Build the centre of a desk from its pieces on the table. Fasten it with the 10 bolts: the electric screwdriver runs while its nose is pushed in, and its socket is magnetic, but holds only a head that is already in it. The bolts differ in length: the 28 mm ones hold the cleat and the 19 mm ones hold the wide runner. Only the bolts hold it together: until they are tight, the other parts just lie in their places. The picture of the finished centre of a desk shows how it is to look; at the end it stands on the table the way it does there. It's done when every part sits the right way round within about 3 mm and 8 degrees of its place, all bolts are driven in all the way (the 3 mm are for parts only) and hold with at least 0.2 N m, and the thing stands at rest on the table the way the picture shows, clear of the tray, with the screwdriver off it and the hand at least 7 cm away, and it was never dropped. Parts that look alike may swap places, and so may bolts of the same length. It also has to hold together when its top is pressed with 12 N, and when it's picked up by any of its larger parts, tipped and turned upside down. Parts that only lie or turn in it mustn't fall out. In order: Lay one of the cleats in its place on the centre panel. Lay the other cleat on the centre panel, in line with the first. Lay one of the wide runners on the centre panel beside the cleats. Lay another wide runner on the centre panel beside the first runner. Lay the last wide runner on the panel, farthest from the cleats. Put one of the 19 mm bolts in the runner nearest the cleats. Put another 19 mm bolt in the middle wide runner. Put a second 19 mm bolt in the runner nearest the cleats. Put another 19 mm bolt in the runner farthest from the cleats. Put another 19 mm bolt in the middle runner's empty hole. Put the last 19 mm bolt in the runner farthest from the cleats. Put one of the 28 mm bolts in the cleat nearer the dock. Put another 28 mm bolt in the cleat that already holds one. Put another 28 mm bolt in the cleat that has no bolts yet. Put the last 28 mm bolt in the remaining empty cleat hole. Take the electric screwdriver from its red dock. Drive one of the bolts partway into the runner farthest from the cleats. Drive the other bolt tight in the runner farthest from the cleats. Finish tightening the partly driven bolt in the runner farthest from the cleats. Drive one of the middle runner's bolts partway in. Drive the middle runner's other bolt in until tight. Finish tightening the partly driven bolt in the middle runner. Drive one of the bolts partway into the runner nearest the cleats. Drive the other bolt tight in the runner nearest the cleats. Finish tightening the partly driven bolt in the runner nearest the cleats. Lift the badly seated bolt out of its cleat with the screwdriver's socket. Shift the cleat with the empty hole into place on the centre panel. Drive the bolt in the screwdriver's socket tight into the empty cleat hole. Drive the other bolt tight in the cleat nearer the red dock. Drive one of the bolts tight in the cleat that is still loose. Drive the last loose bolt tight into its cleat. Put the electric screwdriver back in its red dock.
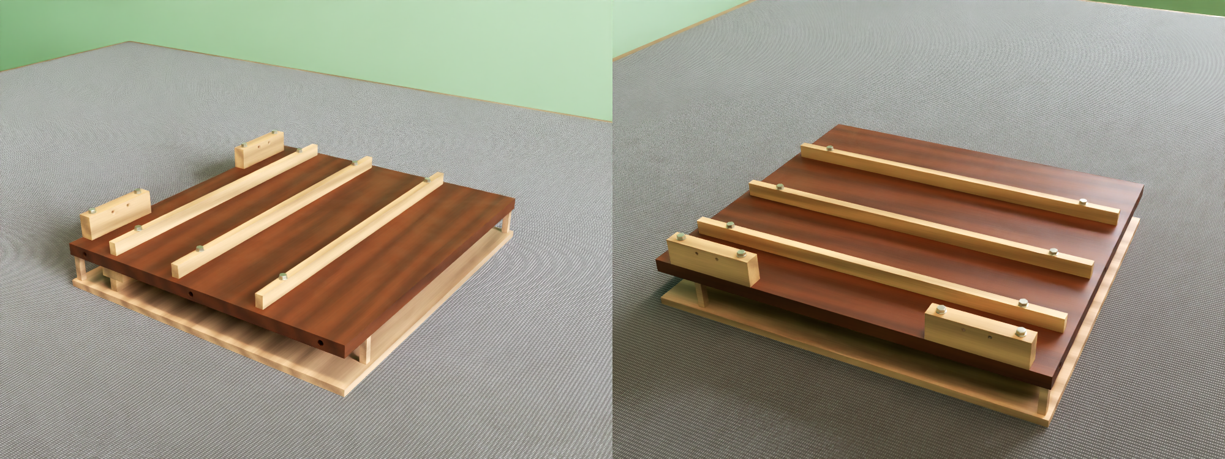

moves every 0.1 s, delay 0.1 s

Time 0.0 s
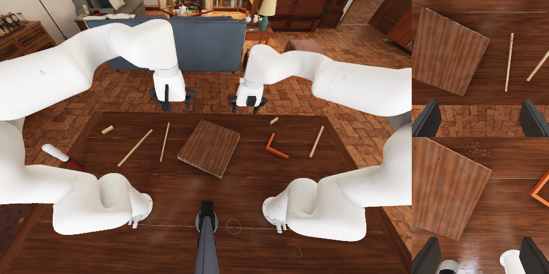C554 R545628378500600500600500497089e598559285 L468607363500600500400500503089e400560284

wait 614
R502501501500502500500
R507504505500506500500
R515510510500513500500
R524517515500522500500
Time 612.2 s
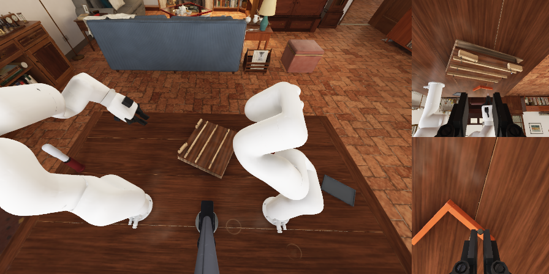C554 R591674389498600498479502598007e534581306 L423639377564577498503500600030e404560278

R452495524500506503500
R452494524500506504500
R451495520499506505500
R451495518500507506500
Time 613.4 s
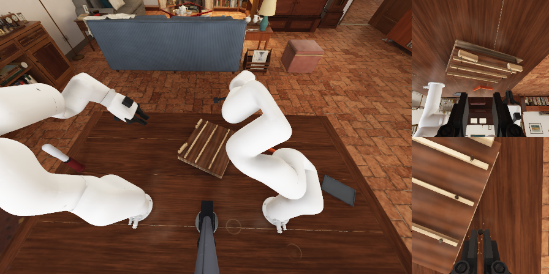C554 R526668413469595501509501600007e530587309 L423639377564577498503500600030e404560278

R450495508503507515500
R454498506503506514500
R460505503502505512500
R472513502501504508500
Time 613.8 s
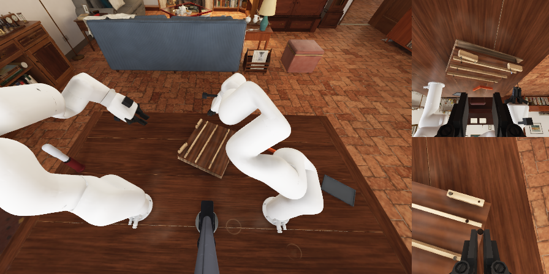C554 R504666416450586508518502598007e530587309 L423639377564577498503500600030e404560278

R483518502501503505500
R493517502502502503500
R498513501
R500507500
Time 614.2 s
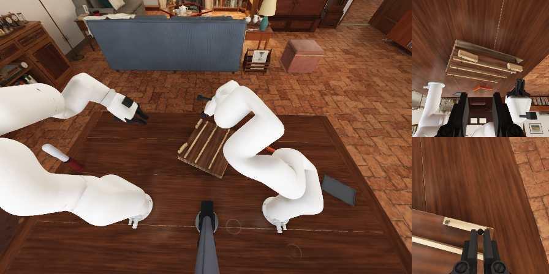C554 R495673417443582511523502597007e528590309 L423639377564577498503500600030e404560278

R501502500
hold
hold
hold
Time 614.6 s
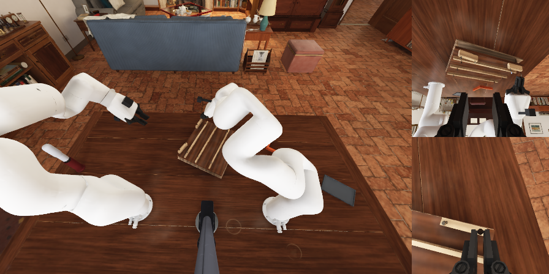C554 R495675417443581512523502597007e527590309 L423639377564577498503500600030e404560278

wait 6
R500502500
R500504499
R500504499
hold
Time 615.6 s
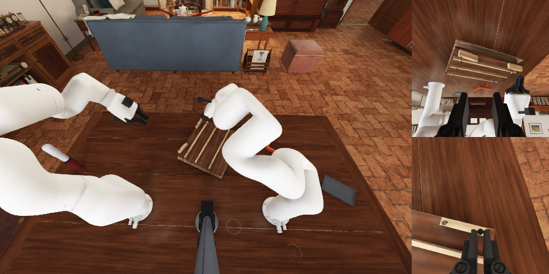C554 R495676417443581512523502597007e527591309 L423639377564577498503500600030e404560278

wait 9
R500501500
R500502500
R500503500
R500503500
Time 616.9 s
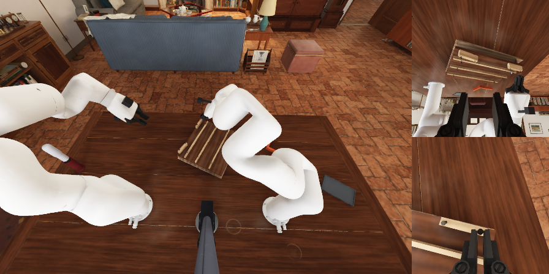C554 R495676417443581512523502597007e527591310 L423639377564577498503500600030e404560278

hold
R500502500
R501502500
R500503500
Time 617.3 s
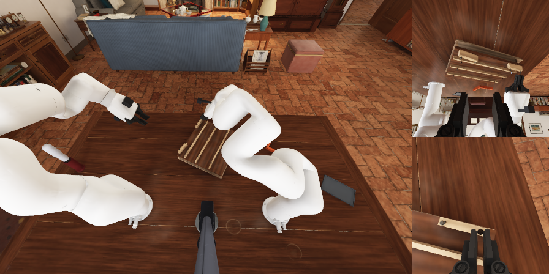C554 R495677417443581512523502597007e527591310 L423639377564577498503500600030e404560278

R500502500
R500502500
R500502500
R500503500
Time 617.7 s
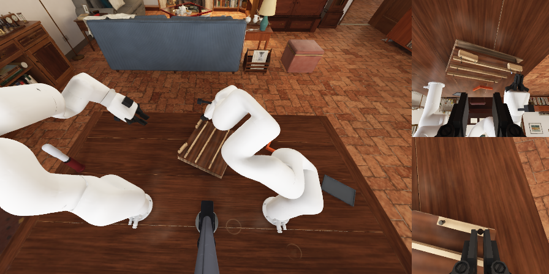C554 R495678417443581512523502597007e527592310 L423639377564577498503500600030e404560278

R500503500
R500502500
R500502500
hold
